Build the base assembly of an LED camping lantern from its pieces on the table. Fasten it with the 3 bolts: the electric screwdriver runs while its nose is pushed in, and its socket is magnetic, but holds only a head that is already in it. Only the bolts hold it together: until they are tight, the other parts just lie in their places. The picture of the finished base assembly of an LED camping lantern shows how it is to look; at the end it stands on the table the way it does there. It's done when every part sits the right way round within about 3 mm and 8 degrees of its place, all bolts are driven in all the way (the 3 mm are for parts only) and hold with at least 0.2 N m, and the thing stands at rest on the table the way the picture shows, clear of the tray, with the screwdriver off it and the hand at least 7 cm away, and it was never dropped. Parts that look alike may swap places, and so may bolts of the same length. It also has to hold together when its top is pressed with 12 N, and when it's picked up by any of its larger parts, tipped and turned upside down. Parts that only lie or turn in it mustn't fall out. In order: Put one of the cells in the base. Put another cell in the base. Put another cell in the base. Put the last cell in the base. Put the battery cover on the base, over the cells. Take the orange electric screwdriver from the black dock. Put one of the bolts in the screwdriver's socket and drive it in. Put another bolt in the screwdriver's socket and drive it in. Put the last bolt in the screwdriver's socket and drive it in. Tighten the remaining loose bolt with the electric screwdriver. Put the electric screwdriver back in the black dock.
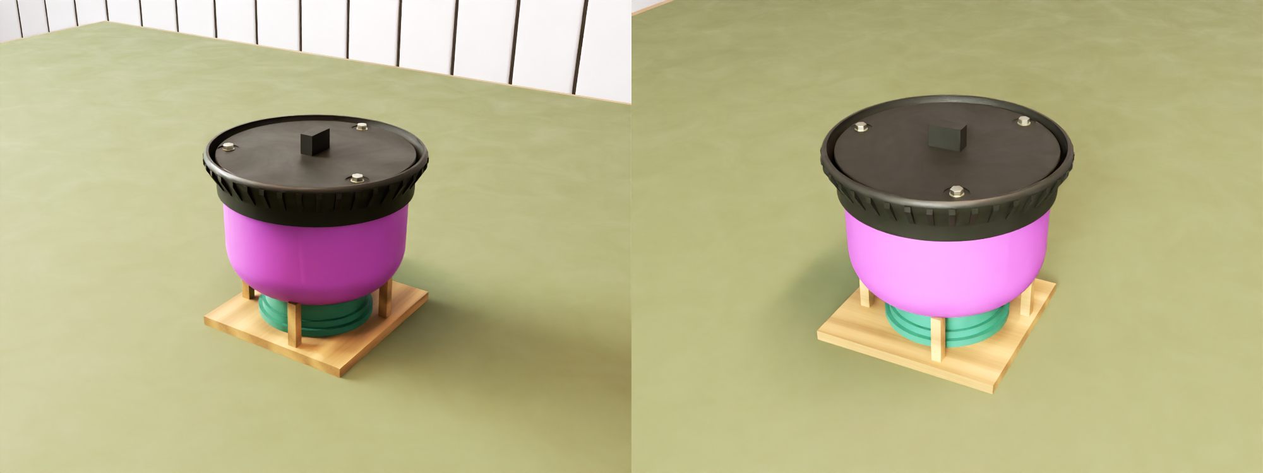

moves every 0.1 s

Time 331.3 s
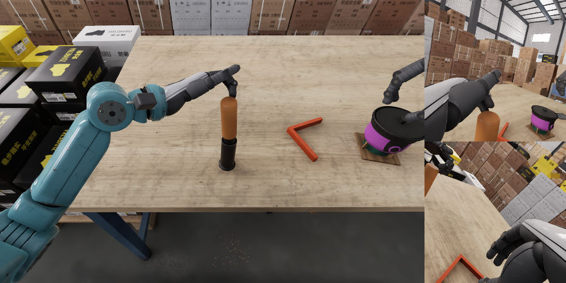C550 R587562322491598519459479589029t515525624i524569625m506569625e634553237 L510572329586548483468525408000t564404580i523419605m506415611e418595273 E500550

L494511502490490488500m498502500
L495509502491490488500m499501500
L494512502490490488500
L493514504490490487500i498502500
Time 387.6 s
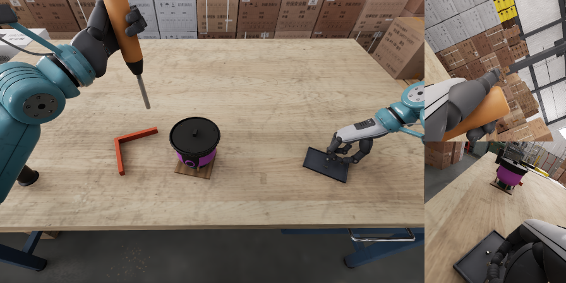C550 R589618332495596472404503529000t518539606i519552607m506543569e610573272 L476530346593469519515484402000t565404578i521467584m505469573e398585268 E500550

hold
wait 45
R498493500 L505501499502500497500
R495484502500500501500 L510504498505501492500
R487479506498504505500 L514507498507502489500i501501489
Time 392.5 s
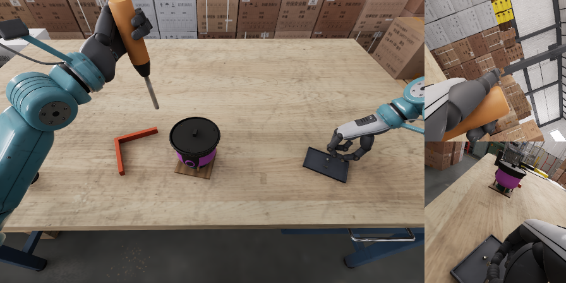C550 R588615333494596473404503529000t518539606i519552607m506543569e611572272 L478530346592464517513486402000t565404578i521467584m505469573e401588267 E500550

R476479511496508509500 L516508499508502487500
R467483513494510511500 L517511499508502486500
R462487515493510512500 L517512498507502486500
R461489516492510513500 L517514498507502487500
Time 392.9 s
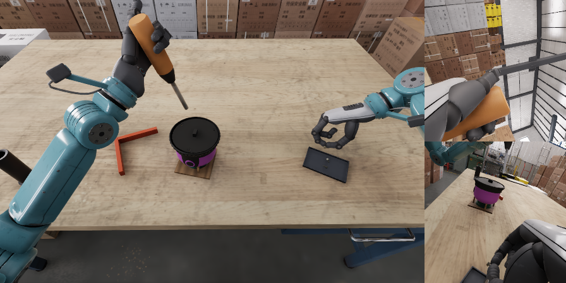C550 R573607339474590466410490543000t518539606i519552607m506543569e606573276 L485534345581442508508497400000t565404578i521468584m505470573e411596265 E500550

R462491516491510513500 L516515498508502487500
R463492515490511512500 L514514499507502488500m501498490
R462492515490510511500 L511510499506502491500
R462492515490510511500 L506505499503501495500
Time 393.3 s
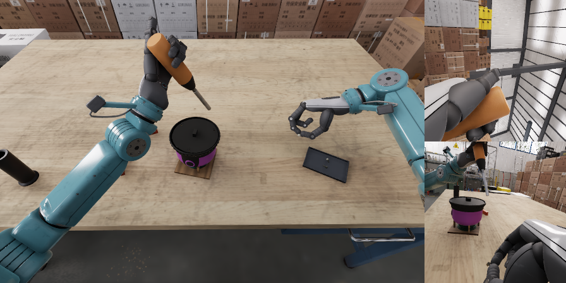C550 R558604344456580459419484556000t518539606i519552607m506543569e597575282 L489539344572431501506505400000t565404578i521468584m505470573e416597266 E500550

R463492516489510511500 L502502500
R463492515489509511500 L501500500500500500500i501501489
R463492515489509511500
R463493515488509510500
